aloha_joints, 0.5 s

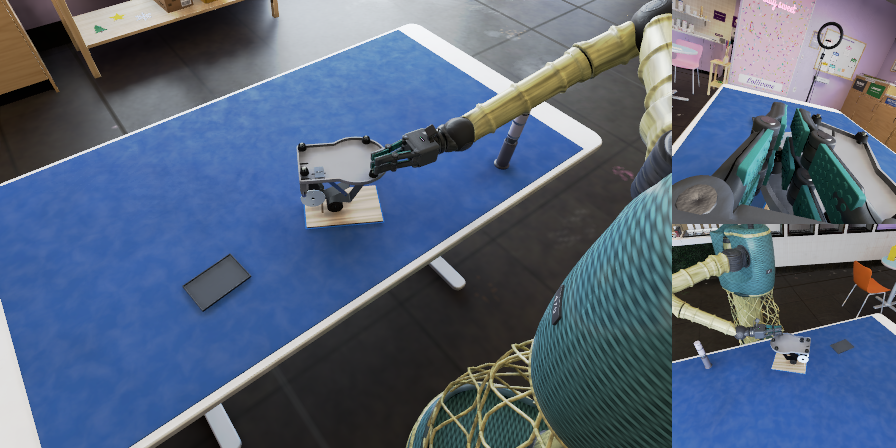R joints 84 91 60 124 50 -29 -164, 593 -346 231, 68 73 -3, 73 -69 -1, 8. Torso joints 717. Base. Camera 395 410 981, 23 -57 -79, -92 -38 0
[1.469, 1.588, 1.051, 2.157, 0.874, -0.503, -2.860, 0.07, 0.717, 0.000, 0.000, 0.000]

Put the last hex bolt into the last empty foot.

[1.470, 1.589, 1.051, 2.159, 0.874, -0.503, -2.860, 0.21, 0.717, 0.000, 0.000, 0.000]
